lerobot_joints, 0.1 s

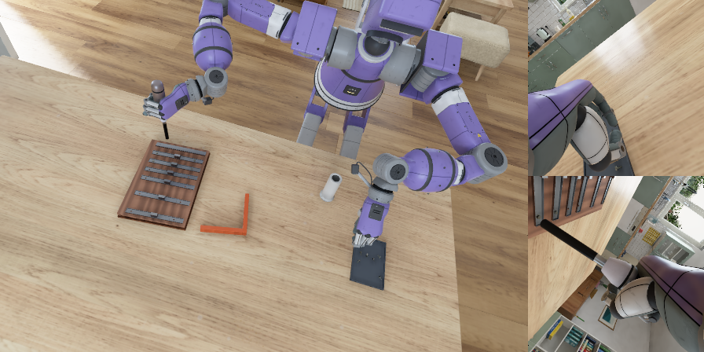R joints 72 103 -59 125 -1 -72 20, 439 -597 196, 8 -99 -11, 99 9 -10, 0, tips 36 64 102, 20 36 70, 5 36 69, -9 32 64. L joints 107 39 -79 111 39 -80 72, 577 91 59, 5 0 -100, -100 0 -5, 1, tips 17 -35 107, 18 -59 108, 6 -43 74, -10 -40 66. Torso joints 302. Base. Camera 1077 -156 902, -59 -5 -81, -26 96 13
{"right_j1.pos": 72.3, "right_j2.pos": 103.3, "right_j3.pos": -59.0, "right_j4.pos": 125.0, "right_j5.pos": -1.3, "right_j6.pos": -71.7, "right_j7.pos": 20.5, "right_grip.pos": 0, "right_thumb_x.pos": 35.7, "right_thumb_y.pos": 63.5, "right_thumb_z.pos": 102.4, "right_index_x.pos": 20.0, "right_index_y.pos": 36.5, "right_index_z.pos": 69.7, "right_middle_x.pos": 5.4, "right_middle_y.pos": 35.6, "right_middle_z.pos": 69.1, "right_ring_x.pos": -9.0, "right_ring_y.pos": 31.8, "right_ring_z.pos": 64.0, "left_j1.pos": 106.6, "left_j2.pos": 39.1, "left_j3.pos": -79.2, "left_j4.pos": 110.9, "left_j5.pos": 39.1, "left_j6.pos": -80.3, "left_j7.pos": 71.7, "left_grip.pos": 1, "left_thumb_x.pos": 17.4, "left_thumb_y.pos": -35.3, "left_thumb_z.pos": 106.6, "left_index_x.pos": 18.4, "left_index_y.pos": -58.7, "left_index_z.pos": 108.1, "left_middle_x.pos": 5.8, "left_middle_y.pos": -43.1, "left_middle_z.pos": 73.8, "left_ring_x.pos": -10.3, "left_ring_y.pos": -40.0, "left_ring_z.pos": 66.3, "t1.pos": 301.9, "forward.pos": 0.0, "left.pos": 0.0, "turn_left.pos": 0.0}

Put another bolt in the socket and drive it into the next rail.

{"right_j1.pos": 72.4, "right_j2.pos": 103.5, "right_j3.pos": -58.9, "right_j4.pos": 125.1, "right_j5.pos": -0.8, "right_j6.pos": -71.5, "right_j7.pos": 20.5, "right_grip.pos": 0, "right_thumb_x.pos": 34.8, "right_thumb_y.pos": 65.5, "right_thumb_z.pos": 101.3, "right_index_x.pos": 21.5, "right_index_y.pos": 45.3, "right_index_z.pos": 56.5, "right_middle_x.pos": 5.6, "right_middle_y.pos": 42.6, "right_middle_z.pos": 57.2, "right_ring_x.pos": -11.0, "right_ring_y.pos": 41.8, "right_ring_z.pos": 55.0, "left_j1.pos": 105.6, "left_j2.pos": 35.8, "left_j3.pos": -78.6, "left_j4.pos": 109.8, "left_j5.pos": 36.0, "left_j6.pos": -91.0, "left_j7.pos": 82.8, "left_grip.pos": 1, "left_thumb_x.pos": 17.6, "left_thumb_y.pos": -35.8, "left_thumb_z.pos": 107.0, "left_index_x.pos": 18.3, "left_index_y.pos": -58.8, "left_index_z.pos": 108.1, "left_middle_x.pos": 5.7, "left_middle_y.pos": -43.2, "left_middle_z.pos": 73.9, "left_ring_x.pos": -10.3, "left_ring_y.pos": -40.0, "left_ring_z.pos": 66.4, "t1.pos": 301.6, "forward.pos": 0.2, "left.pos": 0.3, "turn_left.pos": 0.0}
